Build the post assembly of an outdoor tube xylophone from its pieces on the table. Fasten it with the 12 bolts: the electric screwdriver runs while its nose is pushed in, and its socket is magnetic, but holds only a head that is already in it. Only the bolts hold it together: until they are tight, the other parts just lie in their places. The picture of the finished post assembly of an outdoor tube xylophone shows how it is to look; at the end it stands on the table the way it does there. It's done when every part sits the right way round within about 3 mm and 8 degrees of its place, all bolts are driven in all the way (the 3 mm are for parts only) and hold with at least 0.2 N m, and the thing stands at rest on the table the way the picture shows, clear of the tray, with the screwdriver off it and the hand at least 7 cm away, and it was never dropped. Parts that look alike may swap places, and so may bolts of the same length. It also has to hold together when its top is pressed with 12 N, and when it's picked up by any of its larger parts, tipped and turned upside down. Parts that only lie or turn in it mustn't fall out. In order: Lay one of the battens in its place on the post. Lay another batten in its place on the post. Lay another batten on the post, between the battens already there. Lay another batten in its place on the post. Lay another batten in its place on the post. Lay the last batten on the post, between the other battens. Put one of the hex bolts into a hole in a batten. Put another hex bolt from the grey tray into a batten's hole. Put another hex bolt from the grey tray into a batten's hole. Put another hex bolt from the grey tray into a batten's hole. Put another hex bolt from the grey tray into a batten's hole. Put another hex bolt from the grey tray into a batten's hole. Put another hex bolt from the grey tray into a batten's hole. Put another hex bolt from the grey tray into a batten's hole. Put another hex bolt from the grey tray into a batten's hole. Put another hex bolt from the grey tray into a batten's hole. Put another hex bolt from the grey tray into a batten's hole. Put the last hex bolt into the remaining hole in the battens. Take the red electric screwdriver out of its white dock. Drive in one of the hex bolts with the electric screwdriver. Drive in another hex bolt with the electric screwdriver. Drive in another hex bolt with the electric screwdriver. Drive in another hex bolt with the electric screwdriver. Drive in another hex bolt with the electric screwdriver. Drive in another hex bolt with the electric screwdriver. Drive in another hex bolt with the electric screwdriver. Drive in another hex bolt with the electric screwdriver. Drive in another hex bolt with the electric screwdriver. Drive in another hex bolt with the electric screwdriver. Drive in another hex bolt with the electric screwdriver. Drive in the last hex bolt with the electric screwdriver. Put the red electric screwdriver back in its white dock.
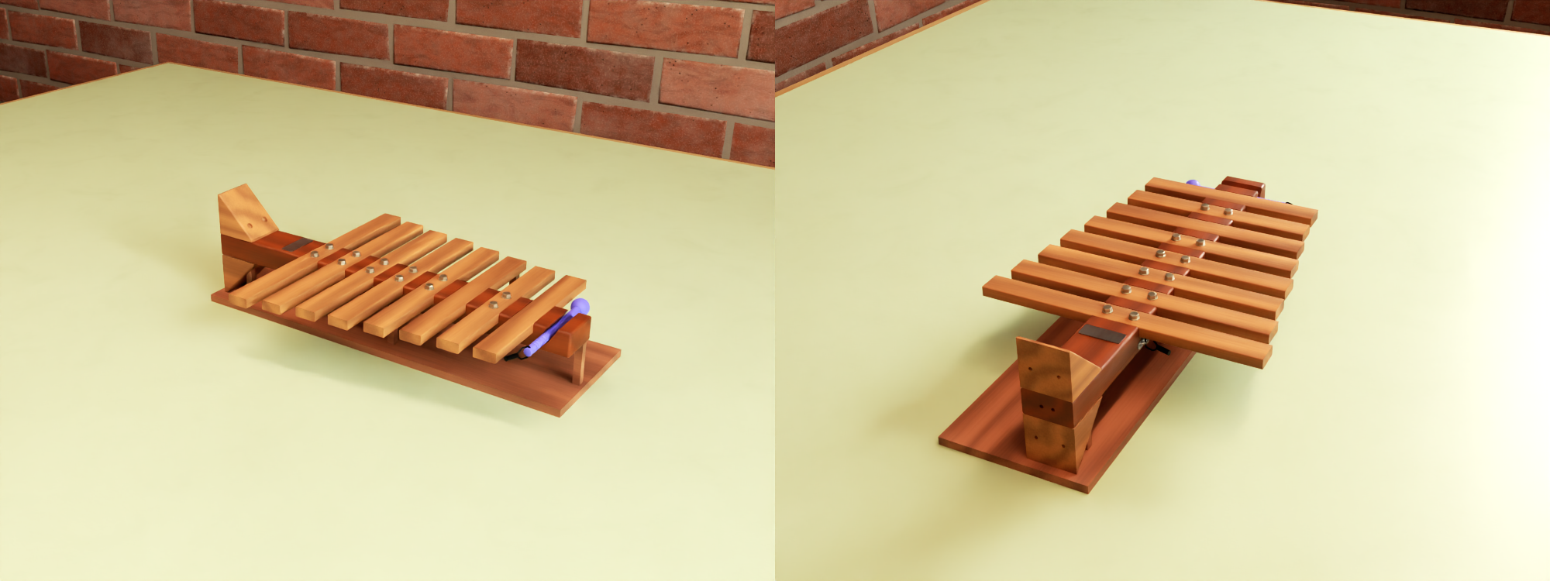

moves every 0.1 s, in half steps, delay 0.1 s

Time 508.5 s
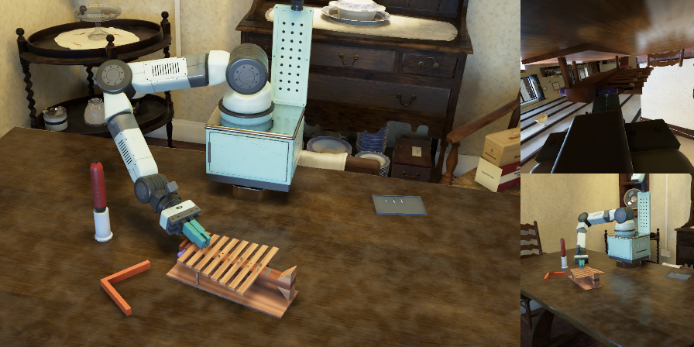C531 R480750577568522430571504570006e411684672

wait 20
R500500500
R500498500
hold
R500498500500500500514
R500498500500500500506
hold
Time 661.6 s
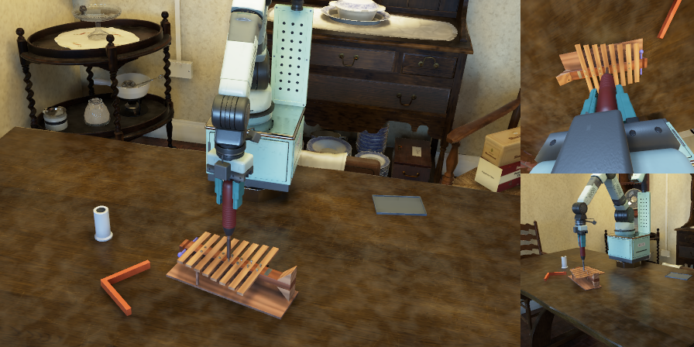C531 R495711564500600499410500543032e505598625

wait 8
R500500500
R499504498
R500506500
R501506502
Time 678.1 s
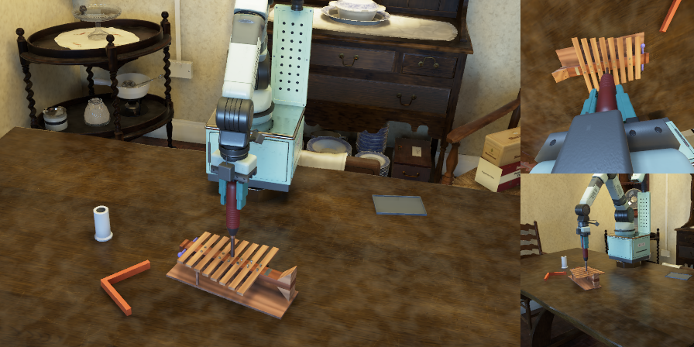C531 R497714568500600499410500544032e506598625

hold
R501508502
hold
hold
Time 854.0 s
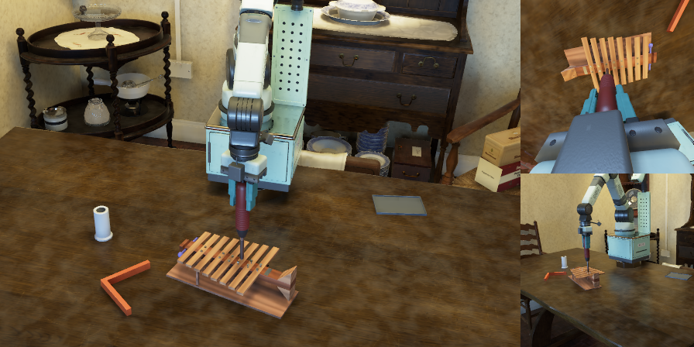C531 R503713565500600497410501544032e508598626

hold
hold
R500506500
hold
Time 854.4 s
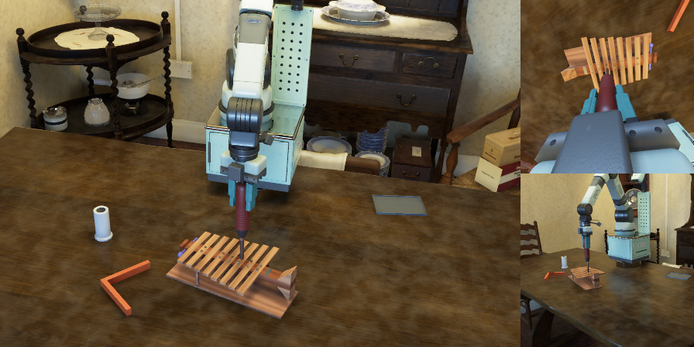C531 R503713565500600497410501543032e508598626

hold
hold
hold
R500506500
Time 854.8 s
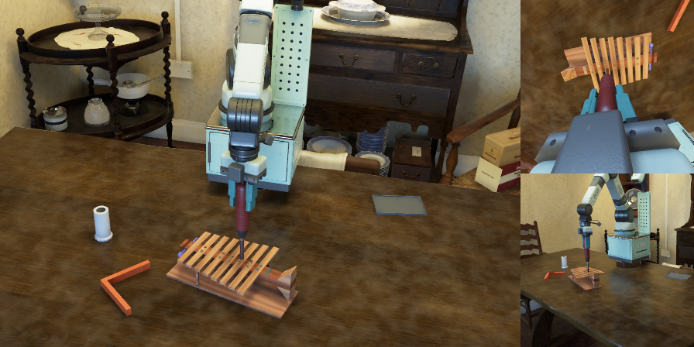C531 R503713565500600497410501543032e508598625

hold
hold
hold
R501506502
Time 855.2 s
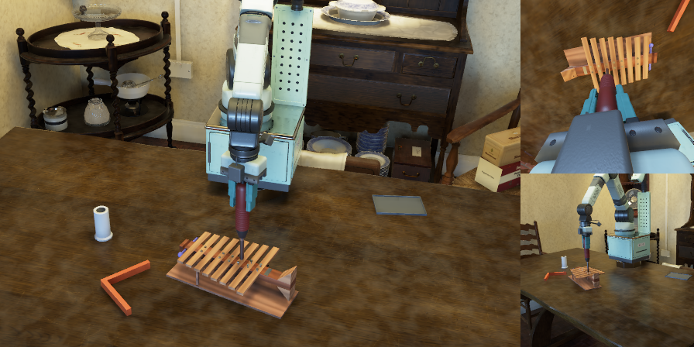C531 R503713565500600497410501544032e508598625

hold
R500506500
hold
R498506501
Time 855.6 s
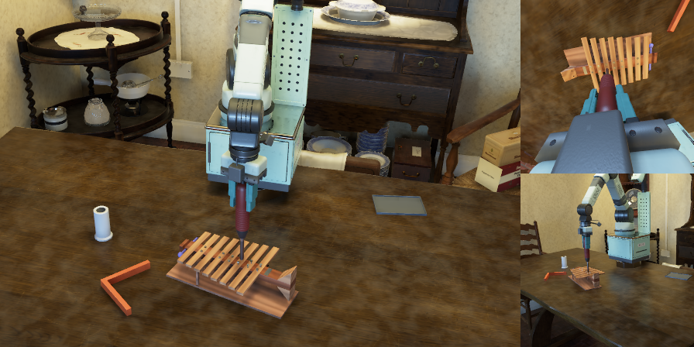C531 R503714565500600497410501543032e508598625

hold
R500506500
R500508500
hold
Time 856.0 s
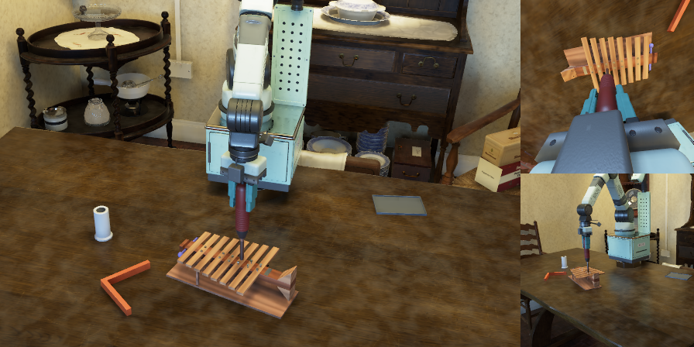C531 R503714565500600497410501544032e508598625

hold
hold
hold
R499506503
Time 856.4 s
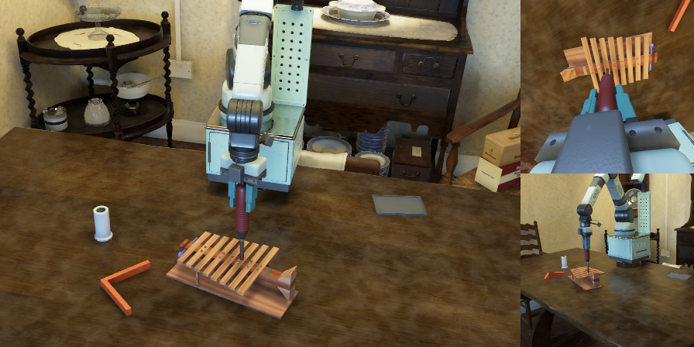C531 R503714565500600497410501543032e508598625

hold
hold
R498508501
hold
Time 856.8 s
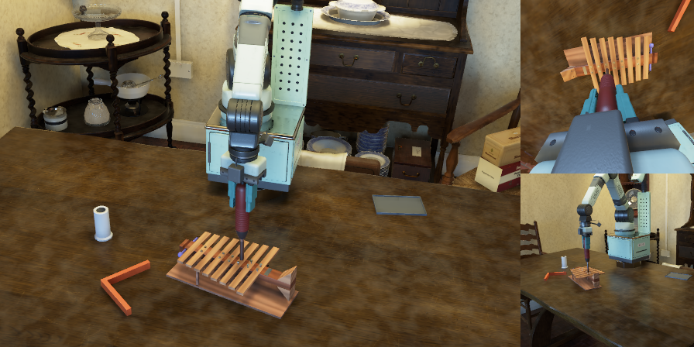C531 R503714565500600497410501543032e508598625

hold
hold
R501506502
hold
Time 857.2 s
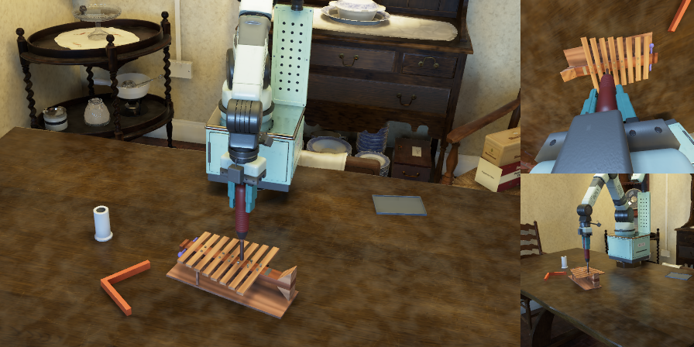C531 R503714565500600497410501543032e508598625

hold
hold
R498508501
hold
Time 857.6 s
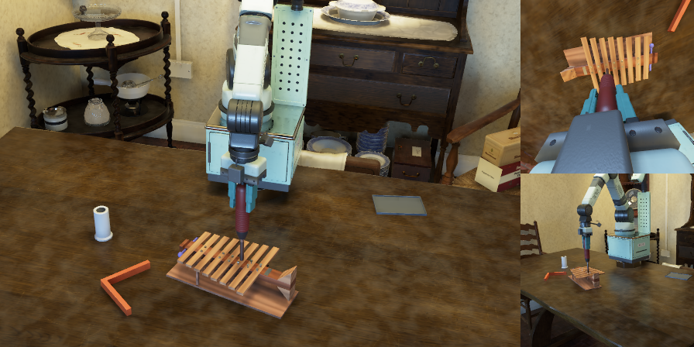C531 R503714565500600497410501543032e508598625

hold
hold
hold
R500508500
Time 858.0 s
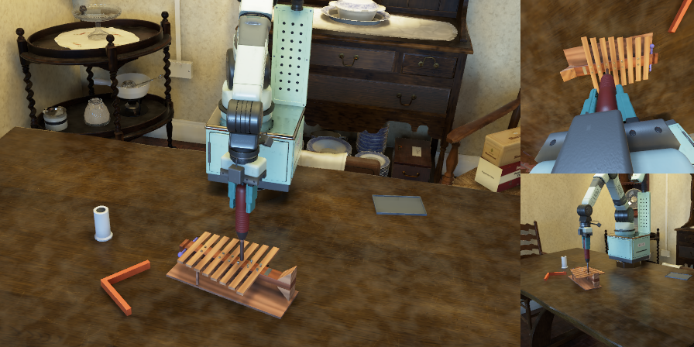C531 R503714565500600497410501543032e508598625

hold
hold
hold
hold
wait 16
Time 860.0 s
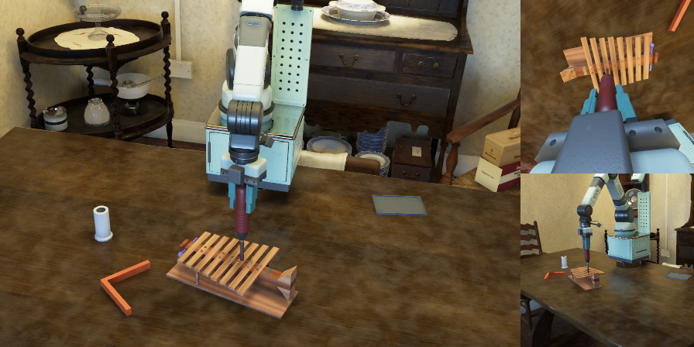C531 R503715565500600497410501543032e508598624

hold
hold
hold
hold
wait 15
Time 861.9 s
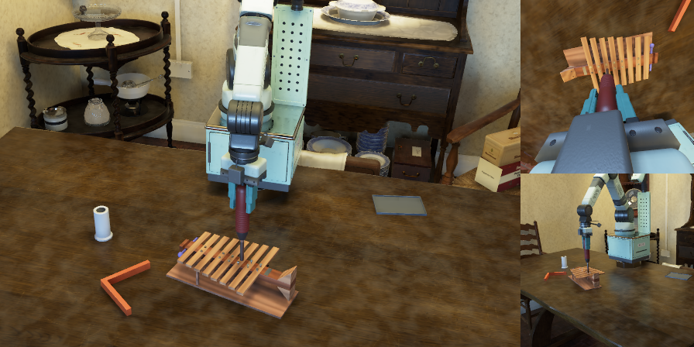C531 R503715565500600497410501544032e508598624

hold
hold
hold
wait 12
R504504499501500504500
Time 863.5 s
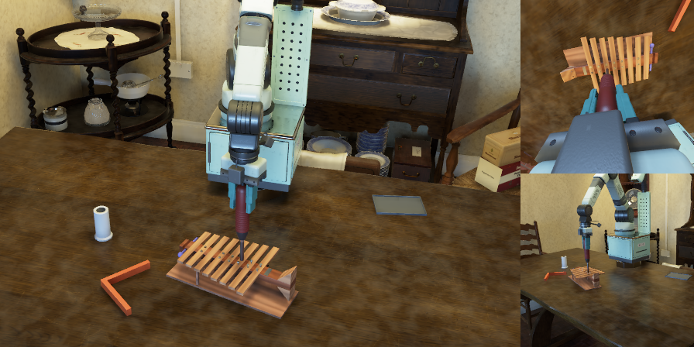C531 R503715565500600497410501544032e508598624

R514502493504500511500
R529506486509500520500
R541510479514500529500
R549514477516500533500
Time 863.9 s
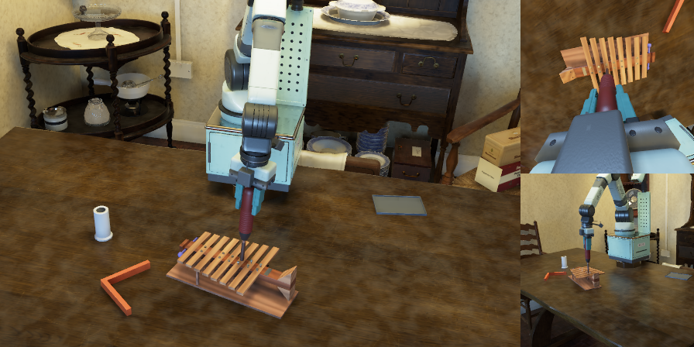C531 R507714563489599503411489543032e514600623

R549518477516500535500
R545520478515500531500
R535518484510500524500
R524512490507500514500
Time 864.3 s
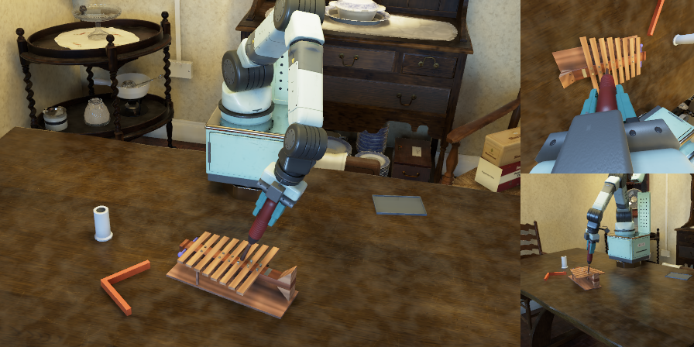C531 R517717558464592515417461540032e531612616

R509502497502500506500
R500490500499500498500
R490480501497500491500
R477472502492500482500
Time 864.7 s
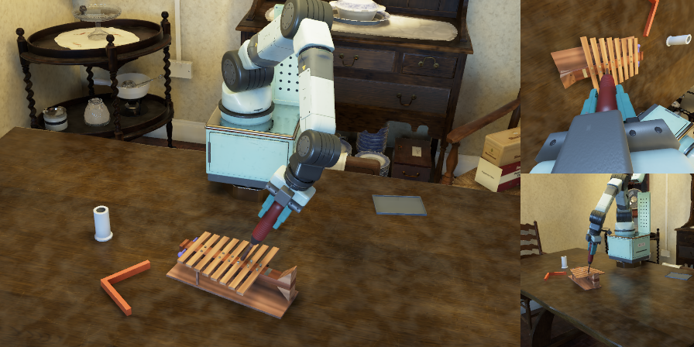C531 R518716558461591516418458539032e536616614

R455474505484500465500
R441476508478500455500
R436478510478500455500
R448484508483500464500
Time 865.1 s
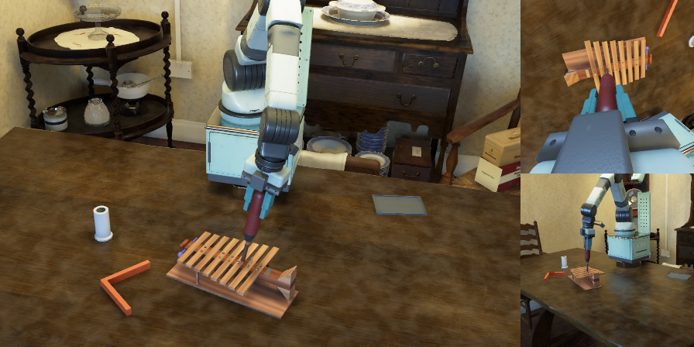C531 R509712559486599504411486543032e521605620

R472494504491500480500
R490498501495500493500
hold
R498498501
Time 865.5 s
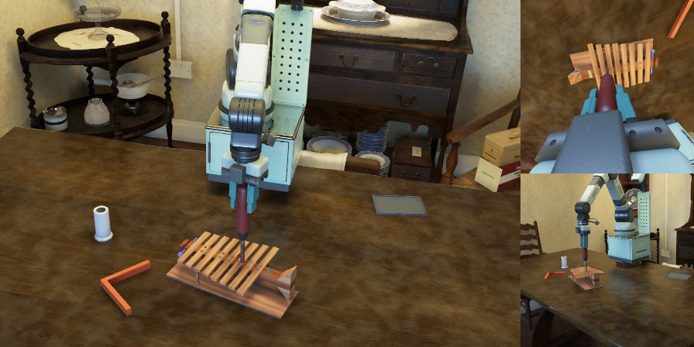C531 R503711560499600497410500543032e509599623

hold
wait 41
R495498504
R491496510
R489498510
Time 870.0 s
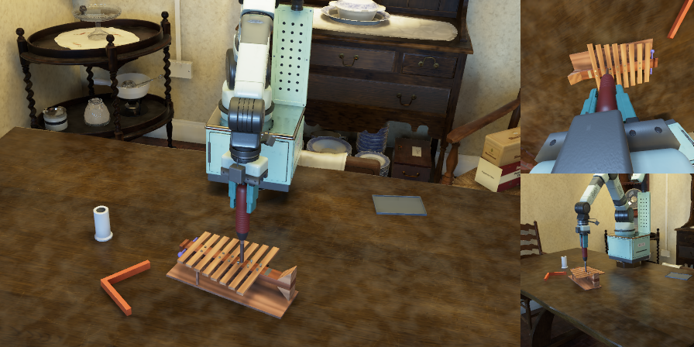C531 R503711560499600497410500543032e509599624

R492500507
hold
hold
R500498500
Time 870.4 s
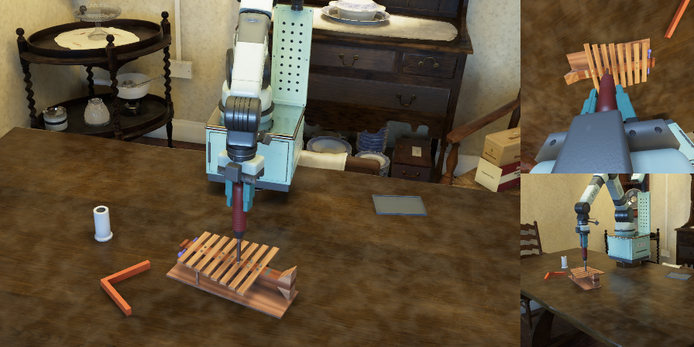C531 R501711562499600497410500543032e508598624

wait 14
R500500500
R500504500
R500506500
R500506500
R499510503
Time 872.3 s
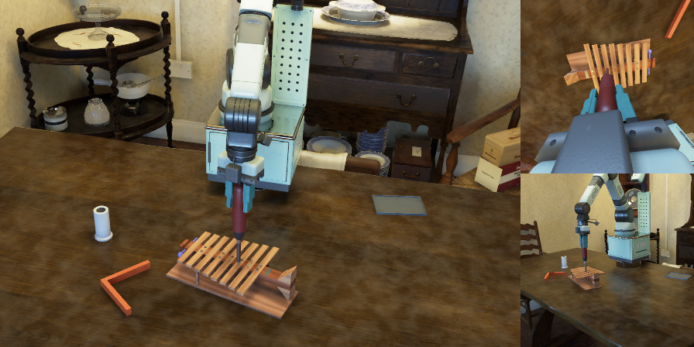C531 R501712561499600497410500543032e508599624

R499510503
R501508502
R501508502
R499508503
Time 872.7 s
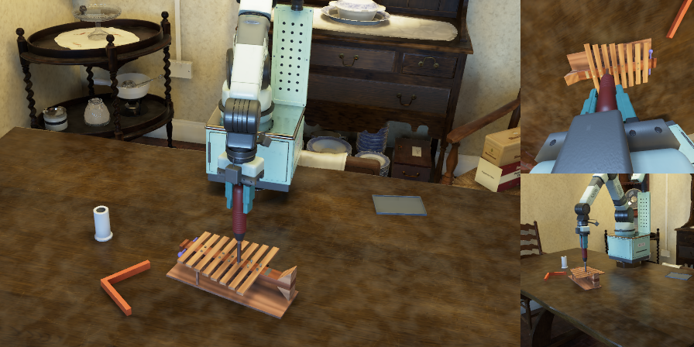C531 R501712561500600496410501543032e508599624

hold
R501508504504500499500
R501508502
R501508502
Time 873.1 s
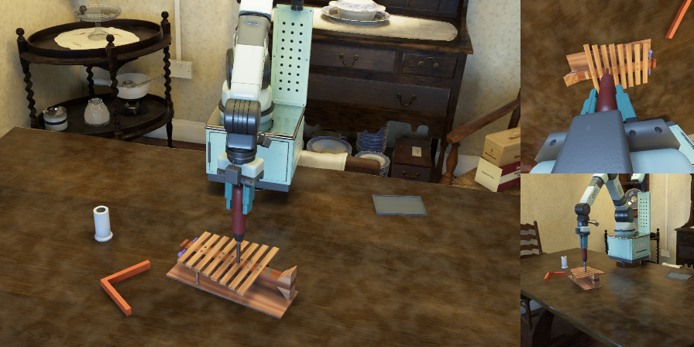C531 R501713561499600496410501543032e508599624

R503508501
R503508501
hold
R501508504
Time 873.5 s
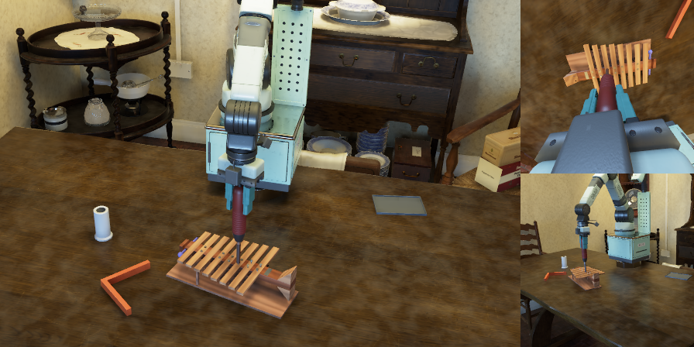C531 R501713561499600497410500543032e508599623

hold
hold
R501508502
hold
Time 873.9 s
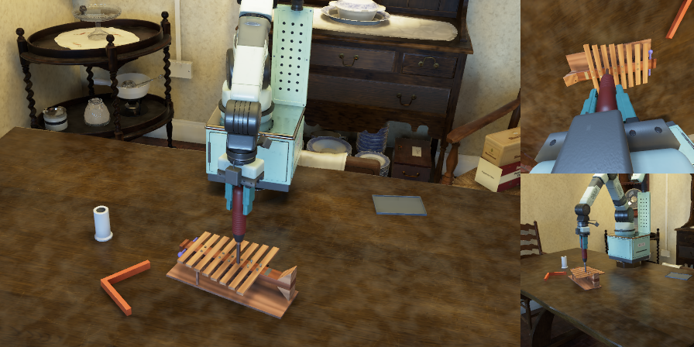C531 R501713561499600497410500543032e508599623

hold
hold
hold
hold
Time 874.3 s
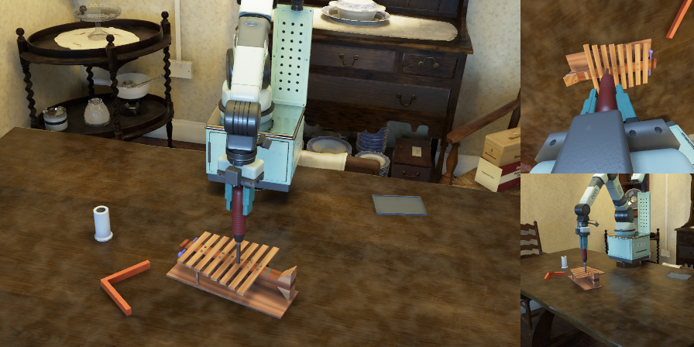C531 R501713561499600497410500543032e508599623

R501508504
hold
hold
R501508502
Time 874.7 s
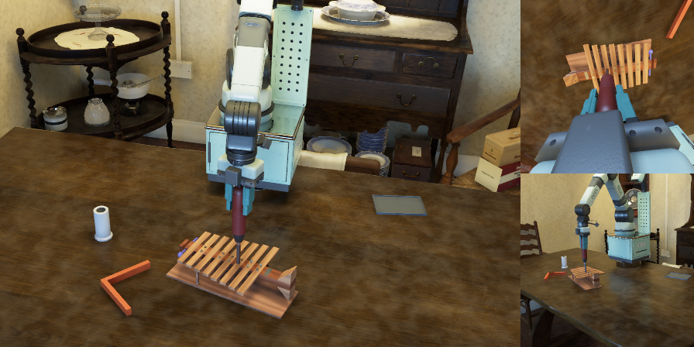C531 R501713561499600497410501543032e508599623

hold
hold
hold
hold
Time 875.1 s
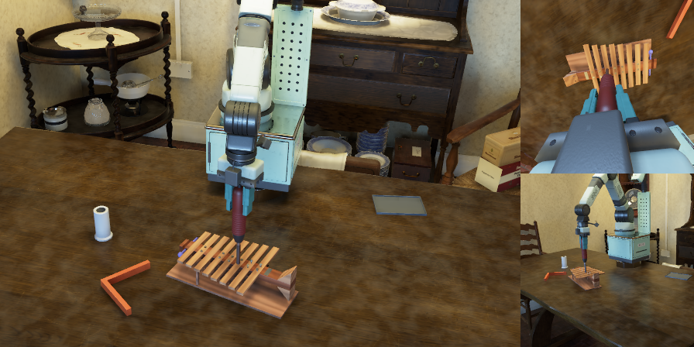C531 R501714561499600497410501543032e508600623

R501508504
hold
hold
R501508502
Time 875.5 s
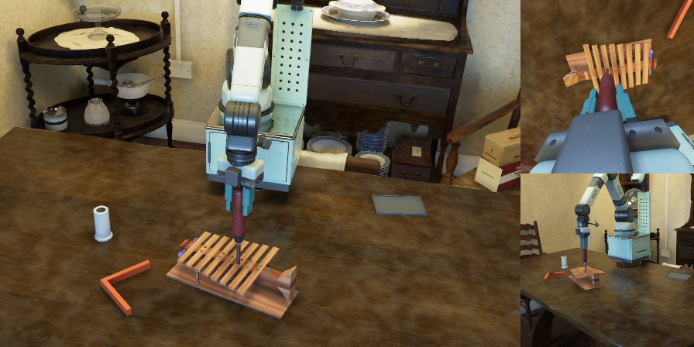C531 R501714561499600497410501543032e508600623

hold
hold
hold
hold
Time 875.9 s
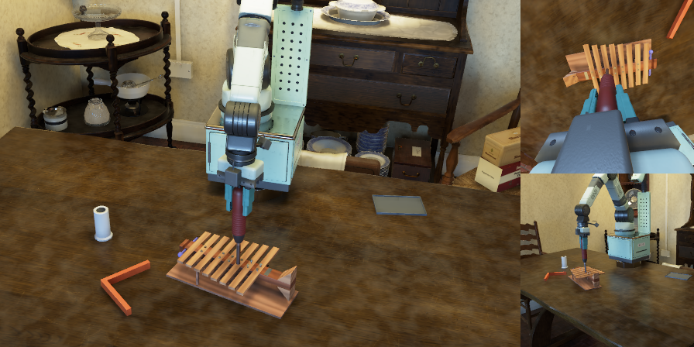C531 R501714561499600497410501543032e508600623

R501508502
hold
hold
R501508504
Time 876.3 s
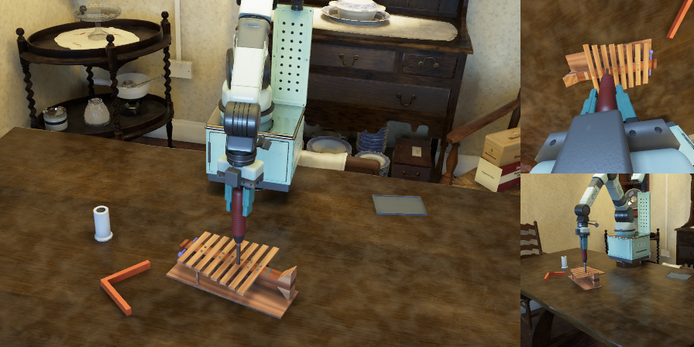C531 R501714561499600497410500543032e508600622

hold
hold
hold
hold
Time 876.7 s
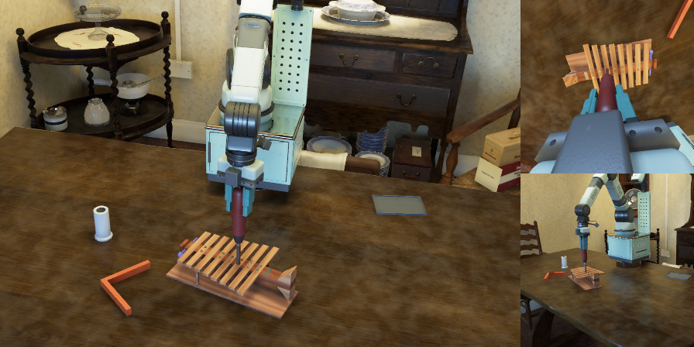C531 R501714561499600497410501543032e508600623

hold
R503508501
hold
hold
